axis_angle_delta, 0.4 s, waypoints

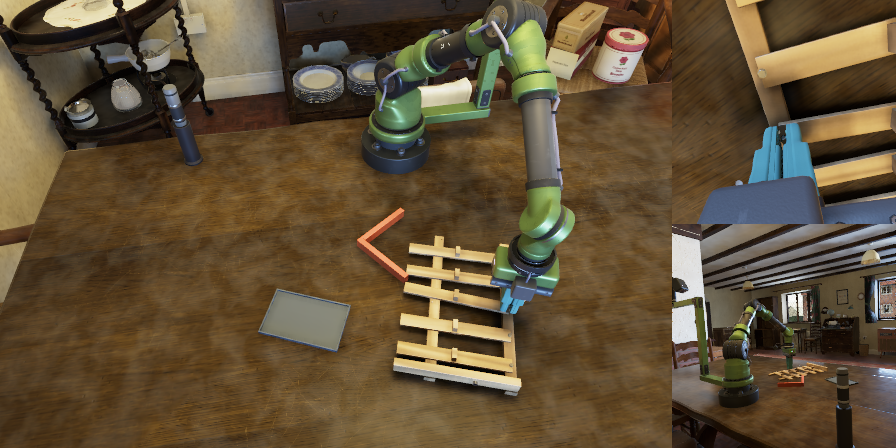R 483 99 790, 0 0 -100, -40 -91 0, 6. Camera 884 -242 1508, -66 6 -74, 14 99 -4

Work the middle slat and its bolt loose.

position: 0.0 0.0 0.0; rotation: 0.00 0.00 1.00 8.5; gripper: 0.0
